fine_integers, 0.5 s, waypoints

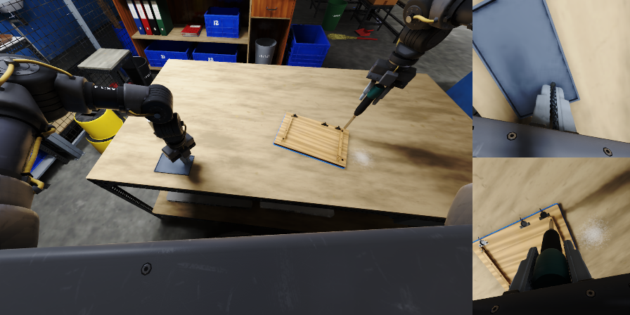R 606 -531 204, 1 0 -100, -62 -78 0, 36. L 482 191 15, 0 0 -100, 72 -70 0, 6. Base. Camera 120 -4 582, 54 -3 -84, -5 -100 0
60575,-53144,20361,-29640,10378,-108,3564,48171,19077,1499,-28926,-12219,11,589,0,0,0

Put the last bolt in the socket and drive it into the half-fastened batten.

60601,-53119,20442,-29643,10380,-104,73,48187,19070,1284,-28937,-12228,32,0,0,0,-5
